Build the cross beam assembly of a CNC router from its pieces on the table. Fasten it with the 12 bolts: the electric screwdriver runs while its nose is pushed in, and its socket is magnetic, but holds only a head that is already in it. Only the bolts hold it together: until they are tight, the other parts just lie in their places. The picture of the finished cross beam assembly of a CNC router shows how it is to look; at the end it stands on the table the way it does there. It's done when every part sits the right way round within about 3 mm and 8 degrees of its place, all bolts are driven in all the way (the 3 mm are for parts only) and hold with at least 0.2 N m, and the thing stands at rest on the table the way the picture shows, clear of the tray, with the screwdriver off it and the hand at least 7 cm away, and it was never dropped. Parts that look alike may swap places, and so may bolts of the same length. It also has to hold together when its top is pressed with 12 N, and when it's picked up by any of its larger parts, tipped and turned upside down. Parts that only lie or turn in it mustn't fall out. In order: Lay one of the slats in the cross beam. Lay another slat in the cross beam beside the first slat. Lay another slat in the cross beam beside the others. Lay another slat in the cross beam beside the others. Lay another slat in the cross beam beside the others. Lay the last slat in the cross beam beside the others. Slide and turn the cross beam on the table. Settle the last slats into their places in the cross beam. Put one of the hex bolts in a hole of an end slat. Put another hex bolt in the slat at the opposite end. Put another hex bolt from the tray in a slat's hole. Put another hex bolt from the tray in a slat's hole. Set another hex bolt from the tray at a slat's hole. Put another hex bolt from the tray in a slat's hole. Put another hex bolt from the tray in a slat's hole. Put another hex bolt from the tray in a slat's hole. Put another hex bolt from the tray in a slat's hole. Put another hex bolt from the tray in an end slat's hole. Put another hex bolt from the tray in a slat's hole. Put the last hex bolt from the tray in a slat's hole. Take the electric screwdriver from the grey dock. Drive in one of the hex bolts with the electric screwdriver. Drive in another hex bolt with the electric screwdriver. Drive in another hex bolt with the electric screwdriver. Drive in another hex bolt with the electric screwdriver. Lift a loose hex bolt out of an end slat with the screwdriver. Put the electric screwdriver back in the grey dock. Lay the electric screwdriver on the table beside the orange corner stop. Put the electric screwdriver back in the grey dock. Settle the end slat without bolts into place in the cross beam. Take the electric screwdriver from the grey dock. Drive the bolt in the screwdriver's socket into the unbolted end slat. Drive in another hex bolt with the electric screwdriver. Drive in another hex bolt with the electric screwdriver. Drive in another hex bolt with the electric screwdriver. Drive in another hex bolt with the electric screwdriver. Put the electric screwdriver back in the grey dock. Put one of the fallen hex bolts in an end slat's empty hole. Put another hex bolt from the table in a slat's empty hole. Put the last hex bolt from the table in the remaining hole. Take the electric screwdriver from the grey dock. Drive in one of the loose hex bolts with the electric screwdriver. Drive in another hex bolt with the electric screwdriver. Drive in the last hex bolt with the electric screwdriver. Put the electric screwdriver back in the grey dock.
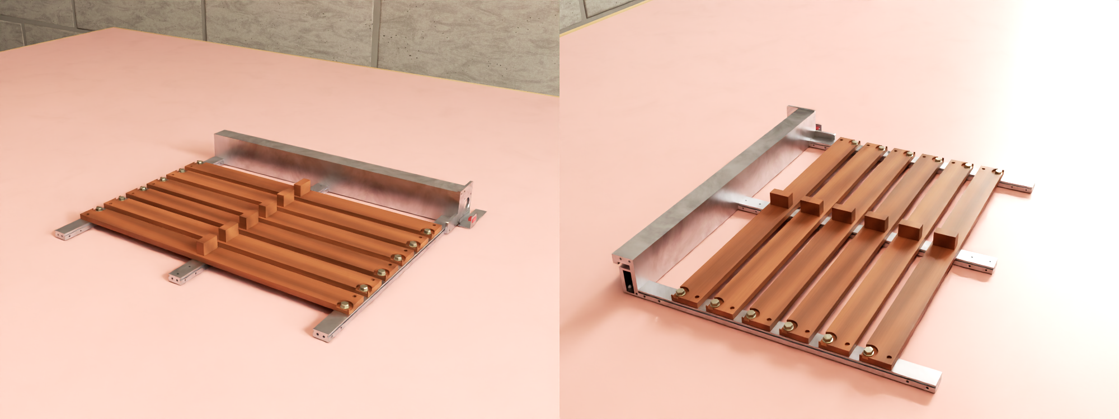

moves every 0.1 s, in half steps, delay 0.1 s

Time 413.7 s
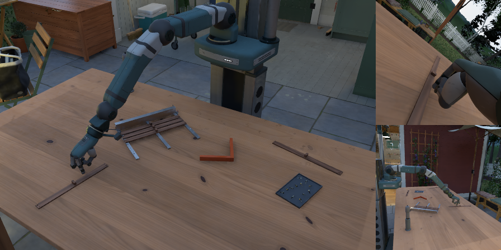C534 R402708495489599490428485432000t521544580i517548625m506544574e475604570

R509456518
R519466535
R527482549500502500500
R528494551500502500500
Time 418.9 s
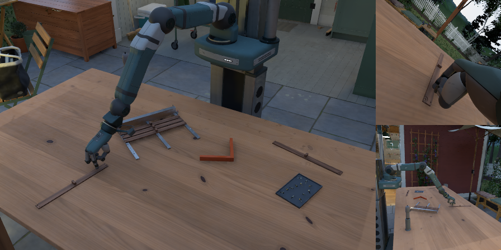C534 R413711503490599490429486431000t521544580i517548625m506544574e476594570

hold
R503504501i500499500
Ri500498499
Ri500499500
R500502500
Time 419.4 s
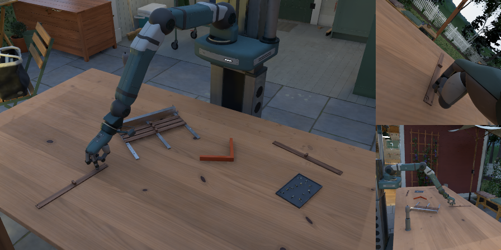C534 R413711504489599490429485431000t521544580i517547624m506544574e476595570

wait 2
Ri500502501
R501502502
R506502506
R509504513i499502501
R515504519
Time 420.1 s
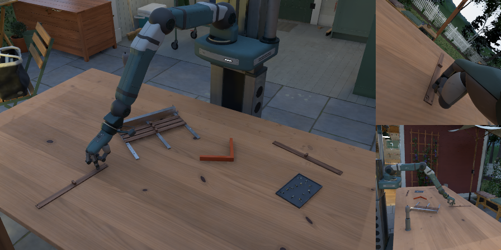C534 R413711504489599490429485431000t521544580i517549625m506544574e476594570

R520504524
R523504526i500499500
R524502528i500499500
R525504530
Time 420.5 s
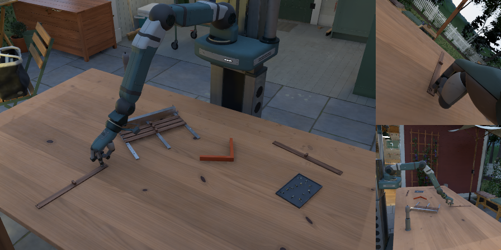C534 R417711508489599490429485431000t521544580i517549625m506544574e477591570

R522504529i500498499
R520502525
R519502522499502498500
R518500520
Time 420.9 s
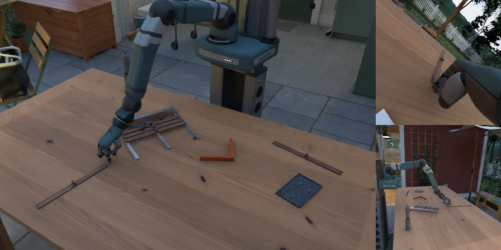C534 R422712514489599490429485432000t521544580i518546624m506544574e477587571

R516500517i500502501
R511498512
R507498508
R502496504
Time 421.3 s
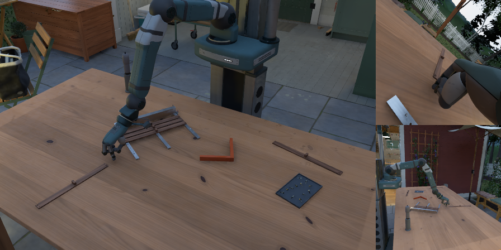C534 R426712518489599490428485432000t521544580i518546624m506544574e477584572

R500492500
R500486500
R497474499502498499500
R494454497504498498500
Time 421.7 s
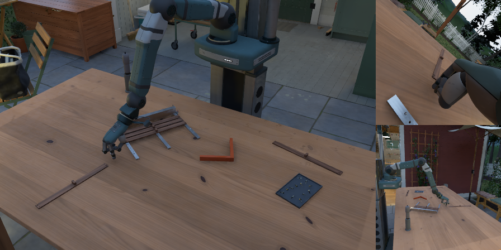C534 R426710518489599490428485432000t521544580i518547624m506544574e478583572

R483446486507496496500
R464454467512494493500
R447470452514494492500
R440486448512494493500
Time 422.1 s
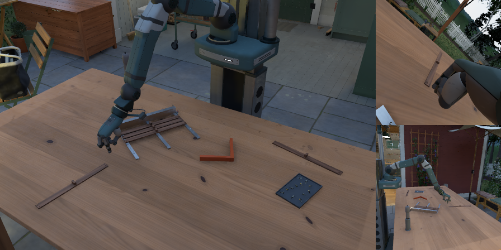C534 R420699513493600497430493429000t521544580i518547624m506544574e479578573

R445494452511496494500
R453498459507496496500
R460500467
R469500476
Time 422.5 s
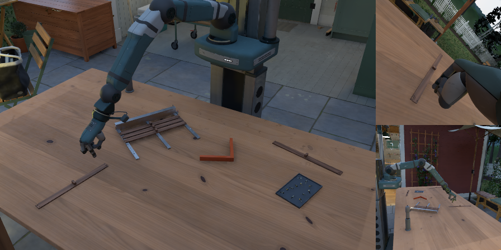C534 R410698505497600504432501427000t521544580i518547624m506544574e477587571

R478500485
hold
hold
hold
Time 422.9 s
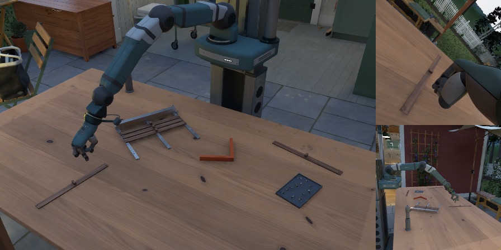C534 R405698501497600504432501427000t521544580i518547624m506544574e476593571

hold
R499500498500500500500
hold
R500500500
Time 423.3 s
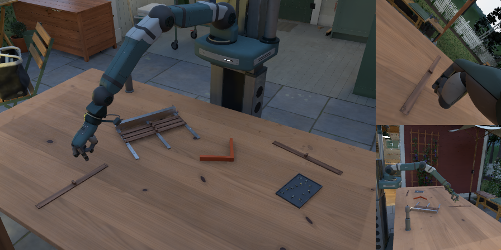C534 R405698501496600504432500427000t521544580i518547624m506544574e476593571

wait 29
Rt500501504i499506502
Rt499498520i497522504
Rt497479539i497541503
Rt495450538i499549498
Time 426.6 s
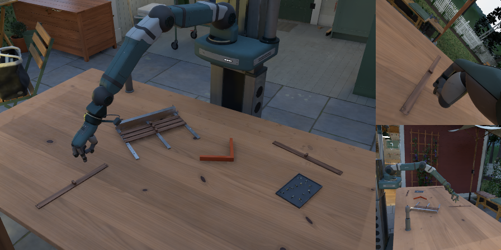C534 R405698501496600504432500427000t520544593i516559627m506544574e476593571

Rt496448521i500536496
Rt498468504
Rt499486498i500511497
hold
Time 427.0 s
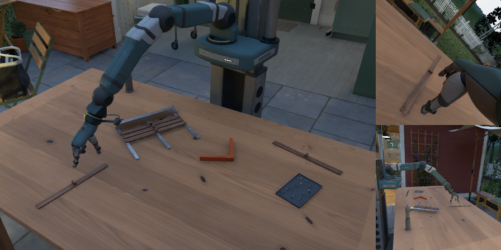C534 R405698501496600504432500427063t516493624i515598626m506544574e476593571

Rt500496499
hold
hold
hold
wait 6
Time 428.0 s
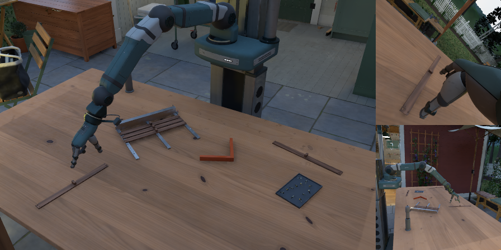C534 R405698501496600504432500427072t515488623i515605624m506544574e476593571

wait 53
R499504494t500506502i500499501
R494510480496502497500t500510503i500495502m500500499
R491518466495506496500t500512503i500492502m500500497
R487524455494506494500t500501500i500497501m499500500
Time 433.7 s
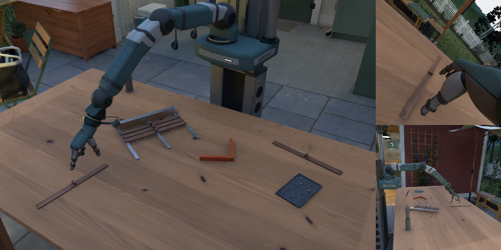C534 R405700498498600503431500428063t515494625i515602625m506544574e476595570

R488526457495506496500m500500501
R490530469t500495499
R494530480498500501500i500501500
R497526490
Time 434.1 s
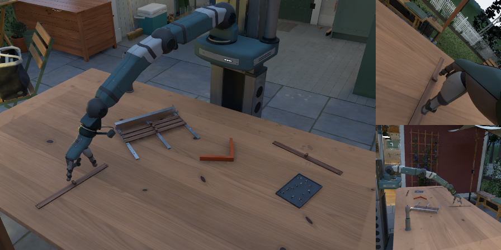C534 R402706490501600500429501430064t515493625i515600625m506544574e476613568

R498520496
R500512500
R500506500
hold
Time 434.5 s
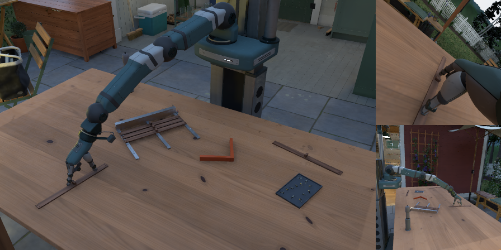C534 R402709489500600500429500430064t515493625i515601625m506544574e477621569

hold
hold
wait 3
R502500504
R507502510
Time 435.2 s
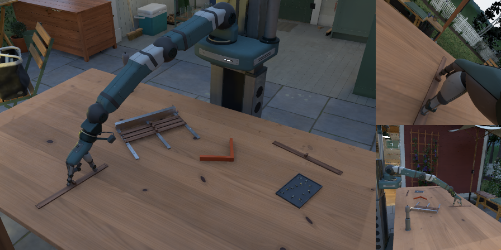C534 R402710489500600500429500430064t515493625i515601625m506544574e477621569

R514500517
R519498522
R522500524
R526502527
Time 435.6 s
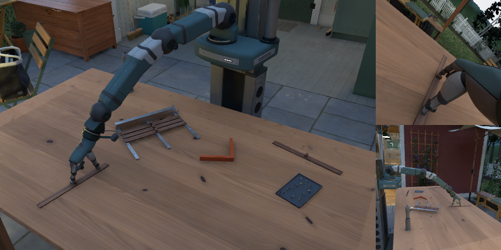C534 R405710492500600500429500430064t515493625i515601625m506544574e476611568

R527500529
R525498530
R523500526
R520502525
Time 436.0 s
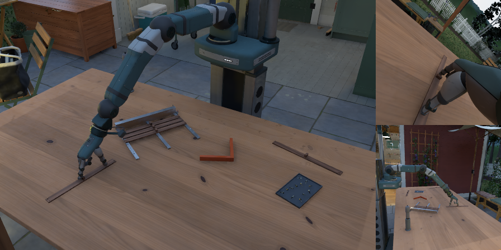C534 R410710498500600500429500430064t515493625i515601625m506544574e476600569

R519502522
R517498518
R514498513
R510500510
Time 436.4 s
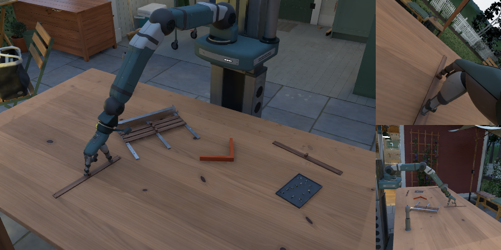C534 R414710503500600500429500430064t515493625i515601625m506544574e477594569

R506498506
R501494502
R496486497
R496478497t500501500i500499500
